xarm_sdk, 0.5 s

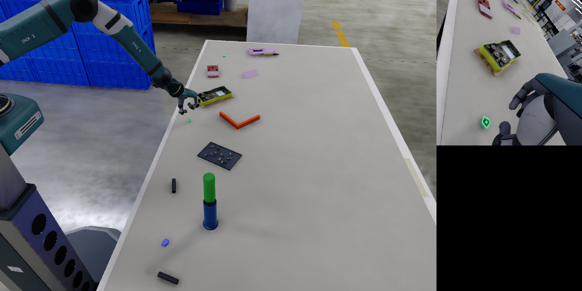R 508 -461 814, -5 -5 -100, 75 -67 0, 14, tips 17 26 106, 17 67 108, 6 43 74. Base. Camera -523 -731 1551, 74 11 -66, 14 -99 0
arm.set_servo_cartesian([507.6, -461.1, 813.8, -179.8, 3.8, 48.2])
arm.set_gripper_position(122)
arm.move_thumb(17.2, 26.4, 106.2)
arm.move_index(17.2, 67.2, 107.8)
arm.move_middle(6.1, 43.2, 73.8)
base.move(0.0, 0.0, 0.0)

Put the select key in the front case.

arm.set_servo_cartesian([508.7, -459.1, 798.8, -179.9, 3.9, 48.1])
arm.set_gripper_position(123)
arm.move_thumb(17.7, 26.6, 106.6)
arm.move_index(17.6, 68.0, 107.8)
arm.move_middle(6.1, 43.3, 73.9)
base.move(-0.3, 0.0, 0.0)
